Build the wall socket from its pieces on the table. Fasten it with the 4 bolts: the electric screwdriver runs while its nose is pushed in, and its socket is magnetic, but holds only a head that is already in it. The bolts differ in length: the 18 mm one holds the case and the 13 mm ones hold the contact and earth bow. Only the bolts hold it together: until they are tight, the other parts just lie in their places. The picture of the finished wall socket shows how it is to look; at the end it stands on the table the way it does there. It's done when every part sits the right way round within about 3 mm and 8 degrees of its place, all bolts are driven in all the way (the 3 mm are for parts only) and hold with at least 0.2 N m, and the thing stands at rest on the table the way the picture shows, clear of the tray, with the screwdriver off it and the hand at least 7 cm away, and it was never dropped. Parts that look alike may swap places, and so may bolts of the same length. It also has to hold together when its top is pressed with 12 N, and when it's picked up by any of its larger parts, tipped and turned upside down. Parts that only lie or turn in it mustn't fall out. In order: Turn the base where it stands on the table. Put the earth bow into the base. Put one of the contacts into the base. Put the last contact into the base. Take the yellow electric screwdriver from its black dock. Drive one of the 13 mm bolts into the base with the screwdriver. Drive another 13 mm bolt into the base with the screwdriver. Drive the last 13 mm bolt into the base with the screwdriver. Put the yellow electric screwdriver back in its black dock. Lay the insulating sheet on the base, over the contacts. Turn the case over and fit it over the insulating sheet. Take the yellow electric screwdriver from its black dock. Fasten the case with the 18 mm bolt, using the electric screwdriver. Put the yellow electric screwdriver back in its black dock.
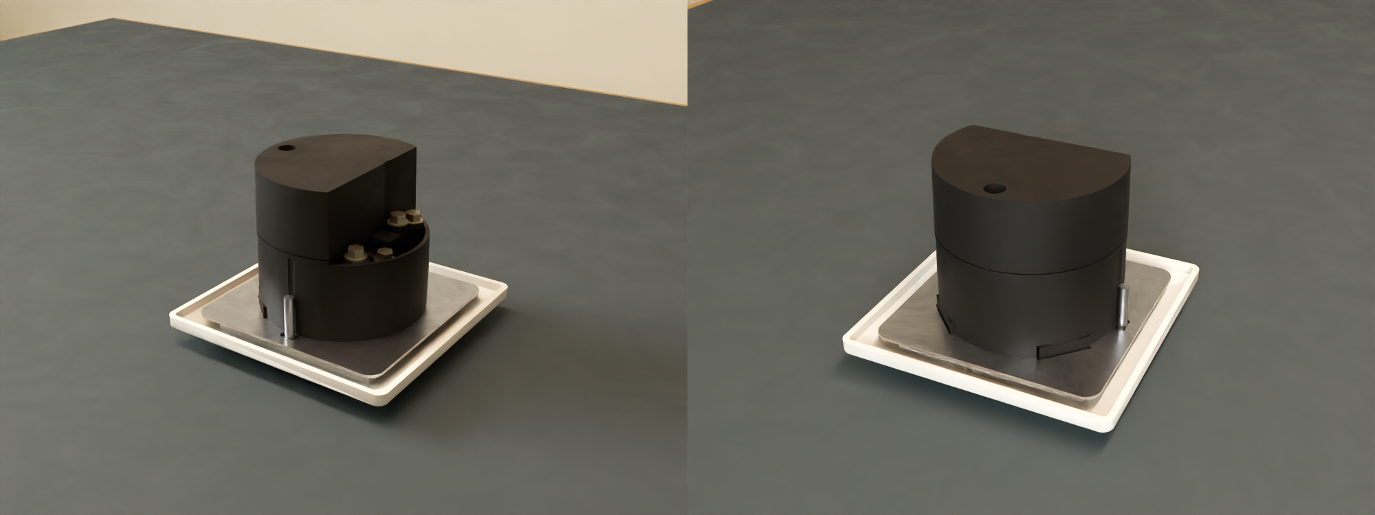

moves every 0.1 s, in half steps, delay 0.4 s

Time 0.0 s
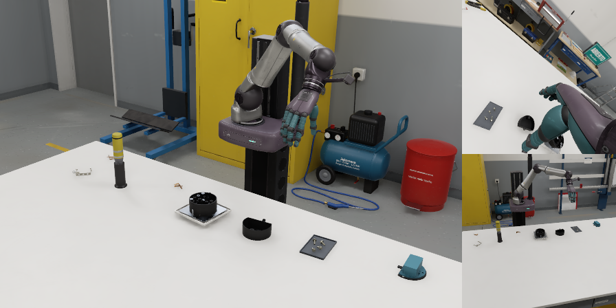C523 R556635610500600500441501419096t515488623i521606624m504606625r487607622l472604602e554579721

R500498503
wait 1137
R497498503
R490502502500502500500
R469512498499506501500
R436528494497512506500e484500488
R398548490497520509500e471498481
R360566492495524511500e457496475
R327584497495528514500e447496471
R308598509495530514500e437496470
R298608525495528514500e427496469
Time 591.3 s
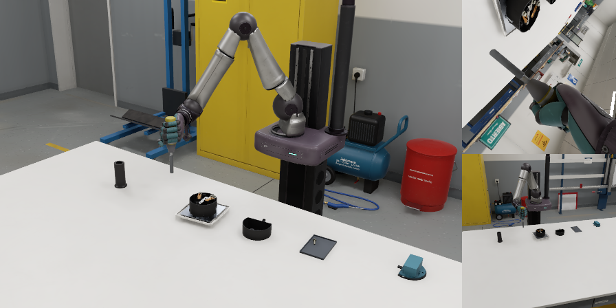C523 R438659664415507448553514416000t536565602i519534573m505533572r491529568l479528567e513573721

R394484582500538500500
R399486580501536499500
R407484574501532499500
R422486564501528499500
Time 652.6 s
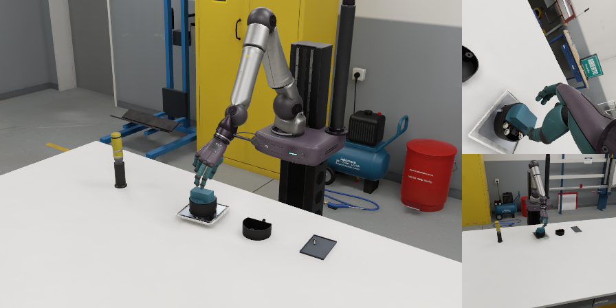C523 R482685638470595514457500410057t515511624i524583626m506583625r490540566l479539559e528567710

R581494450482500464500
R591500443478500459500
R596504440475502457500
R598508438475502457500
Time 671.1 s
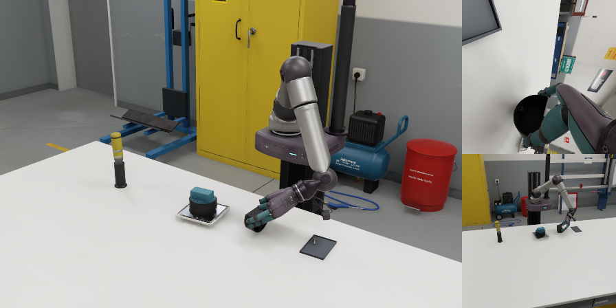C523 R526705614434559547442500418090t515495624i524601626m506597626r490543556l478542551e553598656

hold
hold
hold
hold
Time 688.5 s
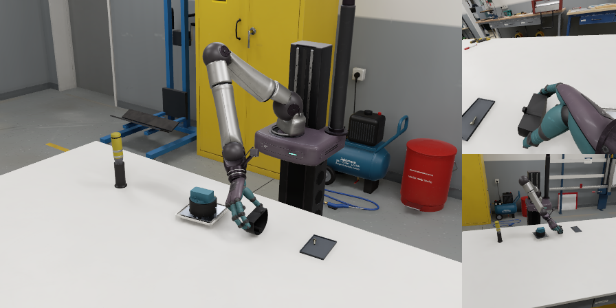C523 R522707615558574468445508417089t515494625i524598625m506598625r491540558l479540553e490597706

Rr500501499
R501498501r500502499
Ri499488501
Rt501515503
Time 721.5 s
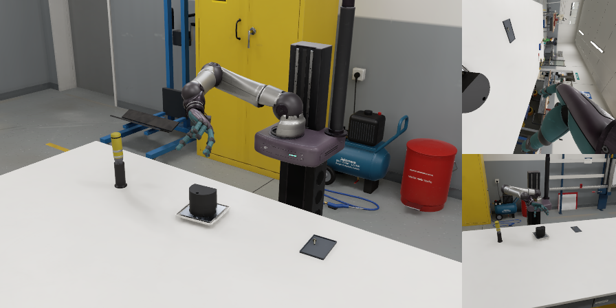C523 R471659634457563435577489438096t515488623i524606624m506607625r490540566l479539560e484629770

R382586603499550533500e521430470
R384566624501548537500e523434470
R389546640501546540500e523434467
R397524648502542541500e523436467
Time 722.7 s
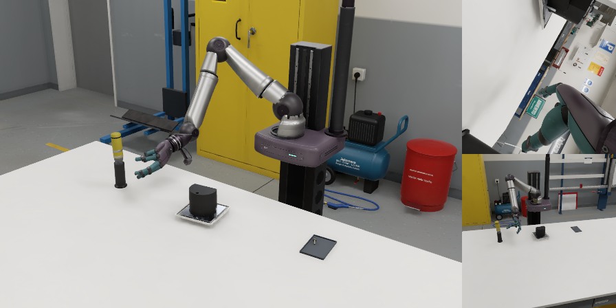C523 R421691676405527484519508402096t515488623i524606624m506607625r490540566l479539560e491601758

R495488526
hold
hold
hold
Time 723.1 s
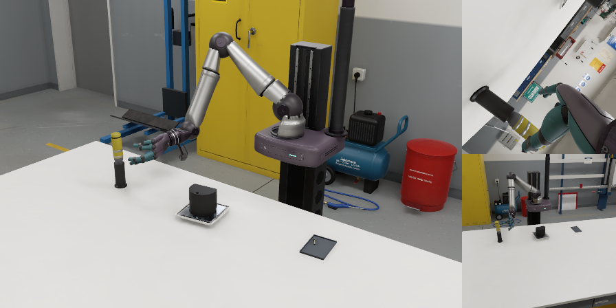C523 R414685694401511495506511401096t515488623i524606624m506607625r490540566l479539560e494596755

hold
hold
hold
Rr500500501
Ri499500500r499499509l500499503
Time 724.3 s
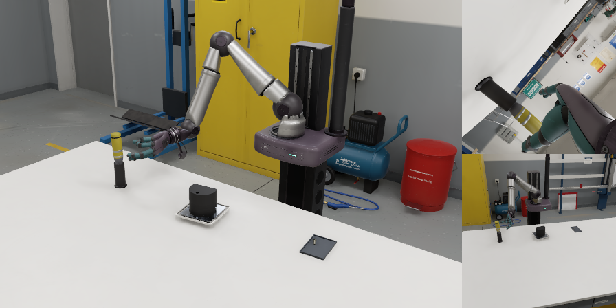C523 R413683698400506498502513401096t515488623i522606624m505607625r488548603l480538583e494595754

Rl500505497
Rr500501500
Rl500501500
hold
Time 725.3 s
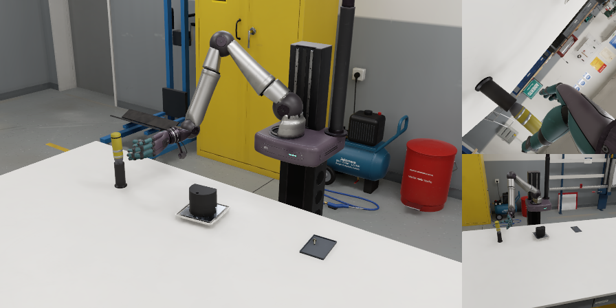C523 R413683698400506498502513401096t515488623i521606624m504607625r488607621l472604602e494595754

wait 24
R500498500
R493498499
R482498499499500499500
R465496499496500496500
R449496498494500494500
R433498497494500494500
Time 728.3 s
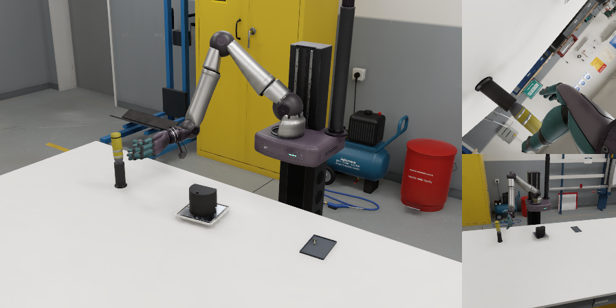C523 R413683698400506498502513401096t515488623i521606624m504607625r488607621l472604603e494595754

R424502496496500493500
R418504496
R419504498e474536498
R426504499499500499500
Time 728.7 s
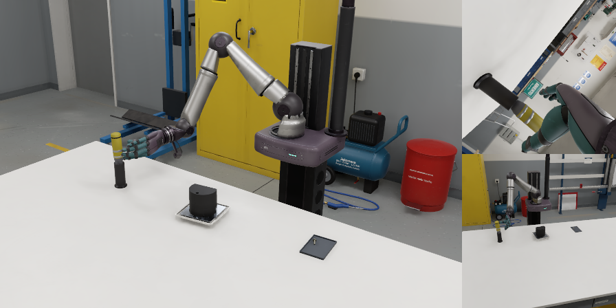C523 R408683698400508498503511401096t515488623i521606624m504607625r488607621l472604603e493596754

R435504499
R448502500
R463502501
R477500501
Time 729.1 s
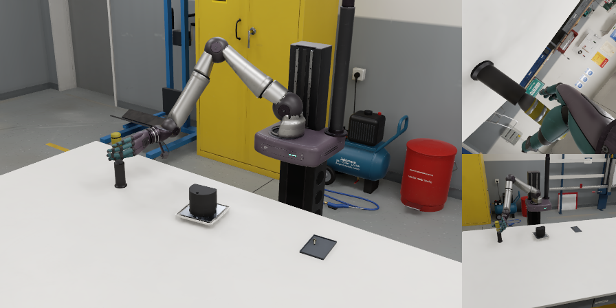C523 R393684697401511498503509400096t515488623i521606624m504607625r488607621l472604603e489601753

R489500500
hold
hold
hold
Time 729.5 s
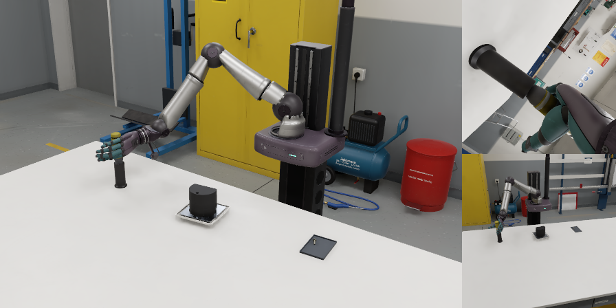C523 R384685697401511498503508400096t515488623i521606624m504607625r488607621l472604603e486606753

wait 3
Rt501501501i500495502m500499500
Rt505511503i500465501m500485500r500493501l499500500
Rt513539502i500438481m500448483r500460497l501481507
Rt514560491i499443449m501437457r502432467l505448499
Rt513560479i497473443m501455446r503443441l507436470
Rt508537481i500497463m501486460r502473447l504458445
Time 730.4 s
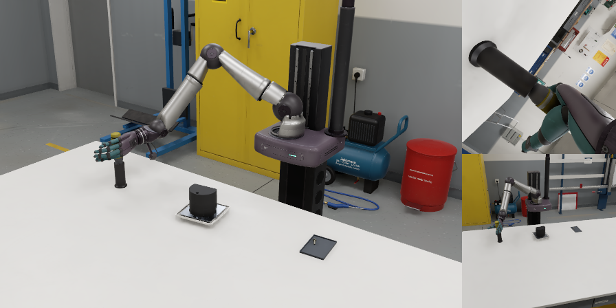C523 R383685697401511498503508400096t515488623i521605625m504607625r488607621l472604603e485607752

Rt502521485i501504486m500498480r501498471l500488454
R506498497t502513486i501505485m500501485r500503482l500501481
Rt499512490i501507485m500501484r500504481l499505481
Rt500509492i501505484m500502483r500504480l500505478
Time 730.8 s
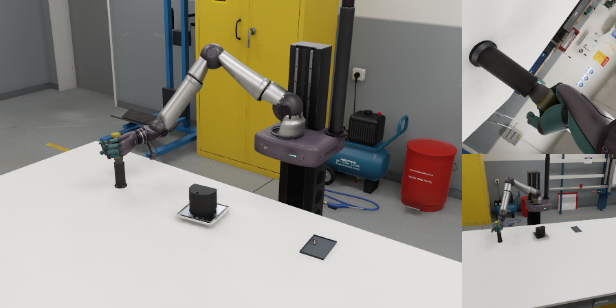C523 R383685697401511498503508400000t529535622i519538589m505546596r489548604l475563609e485607753

Rt500509494i502507482m500503482r500505479l499507476
Rt500510492i502507481m500503481r499506478l499508475
Ri502509482m500504481r499508477l499508475
Rt500511493i501508480m500505480r499508477l500507476
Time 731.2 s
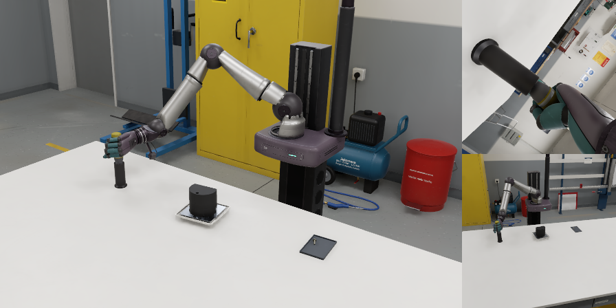C523 R383685698401511498503509400000t535560604i520539577m505539577r490535575l478534574e485607753

Rt501512493i501508481m500506479r499508476l500507475
Ri501508480m500506478
Rt501512493r499508475l500508474
Rt500513492i501507479m500506478r499507477
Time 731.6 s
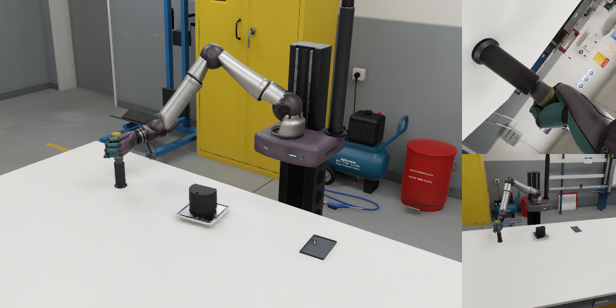C523 R383685698401510497504509400000t533561602i520538577m505538576r490534574l479533573e485607753

Ri501508480m500506477r500506475l499509475
R506496494t500512494i501507478l499509473
R506492494497502500500i501508479m500506476l499510474
R506486494499502501500i501507478m500506477r499507474l499509472
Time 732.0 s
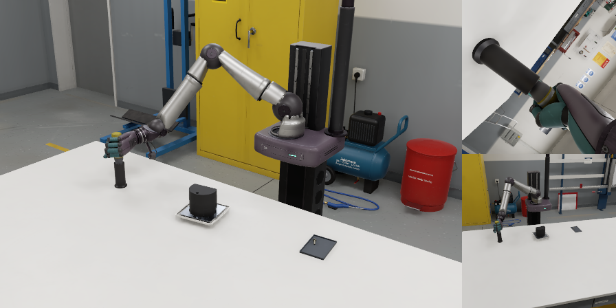C523 R383685698401510497504510401000t534562603i520538576m505538576r491533574l479532572e485607753

R506478494500502503500i501508478l499510473
R504464496502502504500m500506476l499510472
R501452496502502504500t500513491l498510473
R500440497502500504500i501508477r499507474l498510472
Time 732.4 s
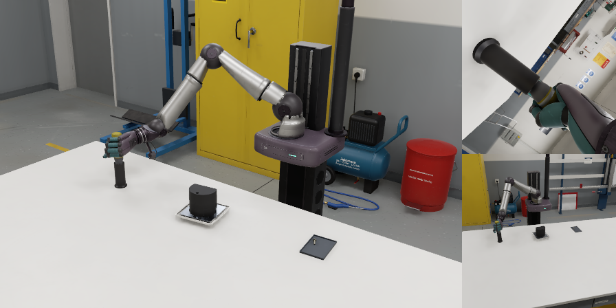C523 R383684698401510497504510401000t535561605i520537576m505537576r491532573l479531572e485607753

R500430497l498510473e525462499
R501420499501500501500l498510472
R501410501t499513492i501508477l498511473
R501410501
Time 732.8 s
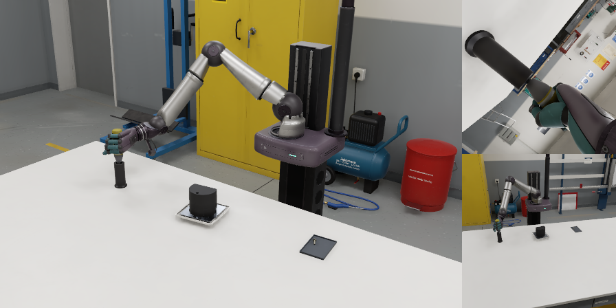C523 R383679697400507498503512401000t535561605i520537576m506537576r491532573l479530572e487604752

R501418501
R501436501l499511473e527470501
R501452501l499511472
R501470501m500507475l499511473
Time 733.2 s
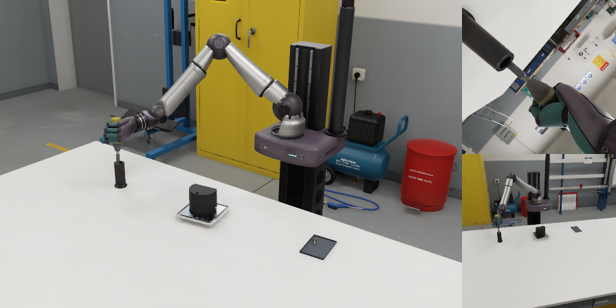C523 R383667697400506497503514401000t535561604i520536575m506537575r491531573l480530572e491597751

R503482500t498512492m500507476
R504492498499500499500
hold
hold
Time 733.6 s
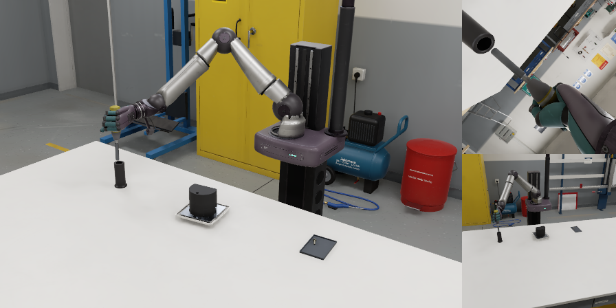C523 R383658697400506498503513401000t535561604i520536575m506536575r491531573l480530572e496591751

Rm499507476
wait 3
Rt499512493
hold
hold
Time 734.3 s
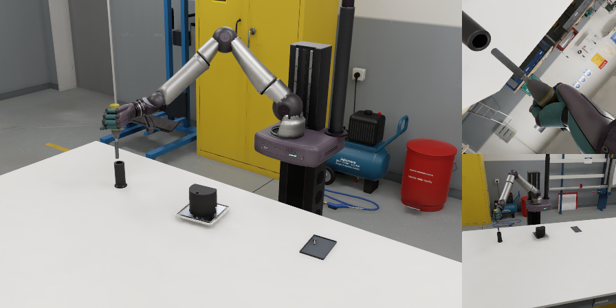C523 R382656697400506498503513401000t534561605i520536575m505536575r491531573l480530572e497591751

Rm500507476
hold
Rl498511473
hold
hold
hold
Rl498510474
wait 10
Rt500512493
hold
hold
Rt499512492i500508476
hold
hold
hold
hold
hold
Ri501508476
Rt499512493
hold
hold
hold
hold
Rm499507476
hold
hold
hold
hold
hold
Rt498512492
Rm500507476
hold
hold
hold
Rt499512493
hold
hold
hold
Ri502508476
hold
hold
Rt499512492
Ri501508476
hold
hold
hold
hold
hold
Rt499512493
hold
hold
hold
hold
hold
hold
hold
hold
hold
Ri500508476
Rr500508474
hold
Rt498512492
Ri501508476r499508474
hold
Rt499512493
hold
hold
hold
hold
hold
Rm499507476
hold
hold
hold
hold
hold
hold
Rm500507476
hold
hold
hold
hold
Ri502508476r498508474
hold
Rt499512492
hold
Ri501508476r499508474
hold
hold
hold
hold
hold
R504496498500500497500
R506496494500502494500
R510498484498502487500
R516500468497504480500
R523502453494504472500
R532504437493506463500t499512493
R541506428492508456500
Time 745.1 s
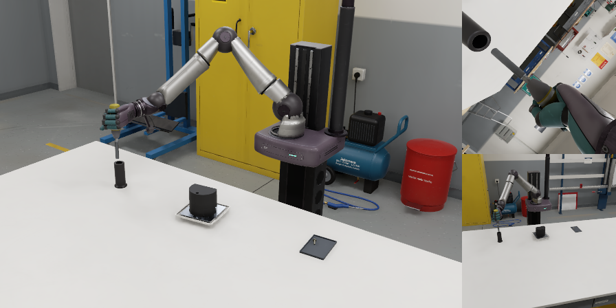C523 R383656697400507498503513401000t535561604i520536575m505536575r491531573l480530572e497590751

R548508424493510452500e515480476
R555510425493512452500e514484483
R561510428496514452500
R566510431496514452500
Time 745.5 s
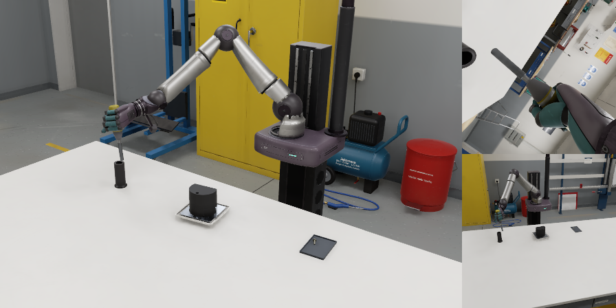C523 R385658691402520500502510400000t535561604i520536575m505536575r491531573l480530572e499588748

R573510435499516452500
R579512437499516452500
R585512440500518453500
R589516444500520453500
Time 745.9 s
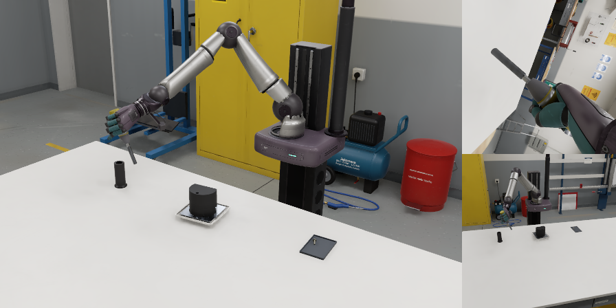C523 R393661679410544504498506400000t535561605i520536575m505536575r491531573l480530572e501585743

R594514448502522455500
R598514452505524455500i500508476
R602516457506526456500r500508474
R607518461507528457500
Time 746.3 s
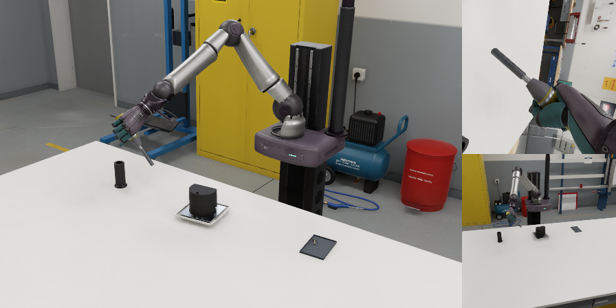C523 R405664669425566511491506401000t535561605i520536575m505536575r491531573l480530572e503582741

R610518466509528459500
R612520469510530460500
R614520473510532463500r499508474
R615522478513534466500
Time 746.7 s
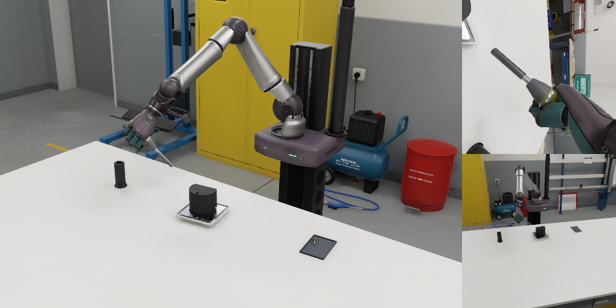C523 R421667661446581521480512403000t535561605i519535575m505536575r491531573l480530572e506579734

R618520480513536469500i501509477
R618522483513536469500
R618522486513538471500
R620524487515540473500
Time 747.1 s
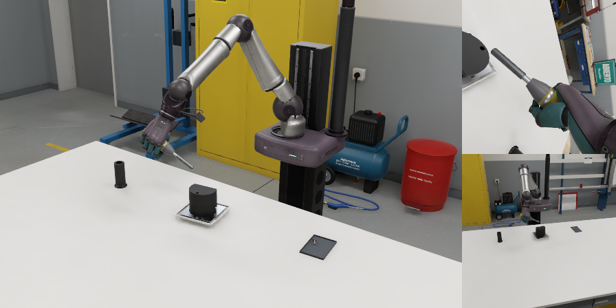C523 R440672656469589533468523408000t535561605i519535575m505536575r491530572l480530572e511576726

R621524489515542476500r499509474
R623524490515542478500
R624526491515542481500
R623526490515544481500i502509477
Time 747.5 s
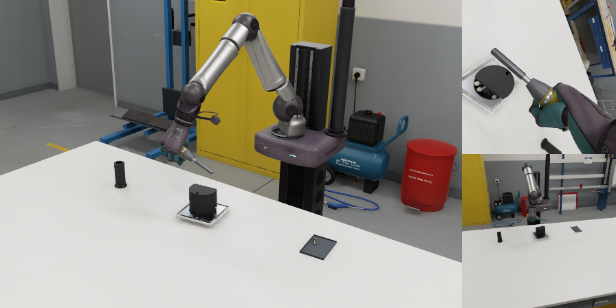C523 R460676653492590543456536418000t535561605i519535575m505536575r491530572l480530572e515573719

R624526491514544483500
R623526490514546486500
R626526490512546487500e512504464
R626526487512546490500t498513492l497510473
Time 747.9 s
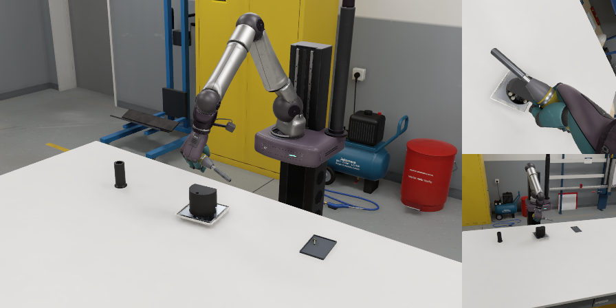C523 R480680652514585550444549433000t535561605i519535575m505536575r491529571l480530572e519573712

R627528486510546490500i501509477l498511474
R628528484508548491500
R631528484508548491500l498511474
R633528483507548493500e515508461
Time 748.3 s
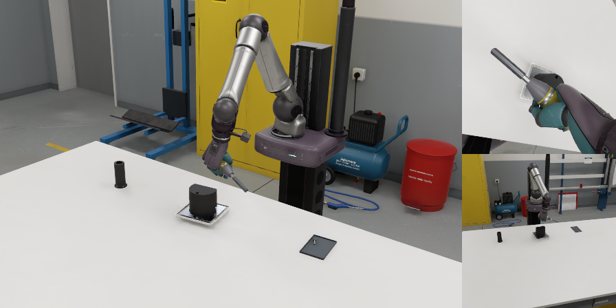C523 R501685650534579551434559453000t535561605i520535574m505536575r491529571l480530572e522573706

R634528481505546491500
R633528483504546490500
R633528483503544489500
R633528483501542490500
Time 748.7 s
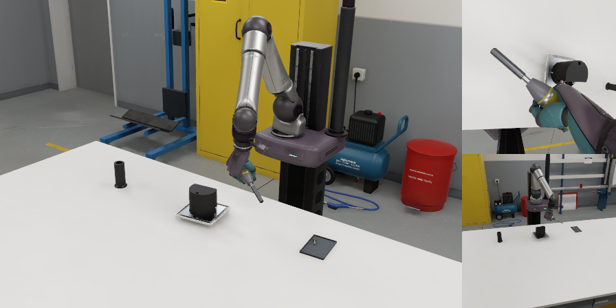C523 R523689647551574544428565476000t534561605i520535574m505536575r491529571l480529571e524574699

R634528484500540489500
R635528486498538487500e517514459
R634528490498536484500
R630528491500534483500
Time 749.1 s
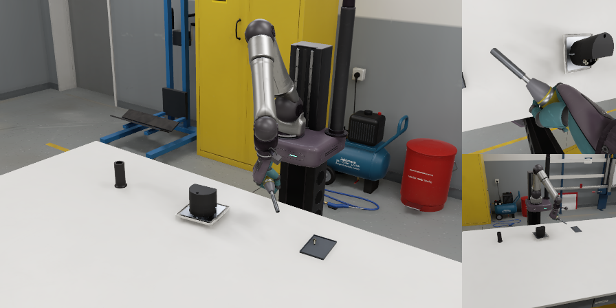C523 R542694644563570534427568494000t534561605i519535574m505536575r491529571l480528571e527575693

R616532494498530484500
R598536496500524486500
R569538500498516490500
R545536499498510493500
